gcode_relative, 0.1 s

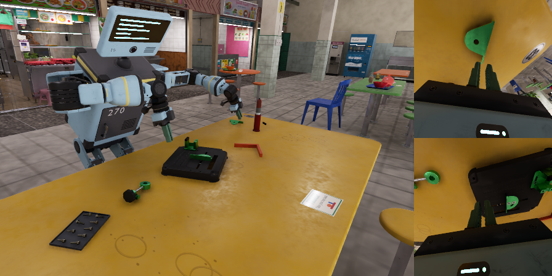R 516 -72 153, 23 11 -97, -42 91 0, 9. L 378 733 57, 14 45 -88, -24 88 41, 13. Base. Camera 1244 -763 529, -57 74 -35, 79 62 3

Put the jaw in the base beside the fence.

T1 G91 G1 X0.0 Y0.0 Z0.0 A0.0 B0.0 C0.0 S9.4
T2 G91 G1 X1.6 Y1.6 Z-2.0
